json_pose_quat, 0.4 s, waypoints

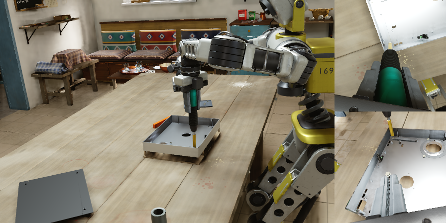R 423 -74 155, -21 80 -57, 97 24 -2, 2. L 382 159 211, 0 0 -100, -70 -72 0, 31. Base. Camera 238 1359 647, 18 -92 -34, -98 -16 -7
{"right": {"position": [0.423, -0.074, 0.155], "rotation": [0.372, -0.547, -0.696, -0.280], "gripper": 0.002}, "left": {"position": [0.382, 0.159, 0.211], "rotation": [0.001, -0.926, 0.377, 0.000], "gripper": 0.031}, "base": [0.000, 0.000, 0.000]}

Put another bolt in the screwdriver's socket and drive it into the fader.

{"right": {"position": [0.422, -0.074, 0.155], "gripper": 0.000}, "left": {"position": [0.382, 0.159, 0.221], "gripper": 0.000}, "base": [0.000, 0.000, -0.001]}
